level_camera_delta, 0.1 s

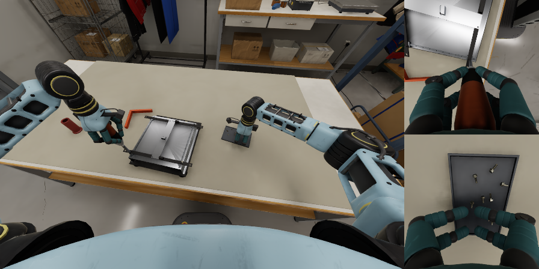R 201 593 388, 0 100 0, 33 0 94, 8, tips 19 -12 109, 19 12 109, -19 12 109, -19 -12 109. L -312 399 265, 1 100 -3, 0 -3 -100, 11, tips 19 14 130, 19 -13 130, -19 -4 129, -19 5 130. Base. Head 0 55. Camera 607, 0 82 57, 100 0 0

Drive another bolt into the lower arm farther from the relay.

R500500500500500500501t500500500i500500500m500500500r500500500 L500504501500500500489t497483492i511525486m507532473r500469476 B500500500
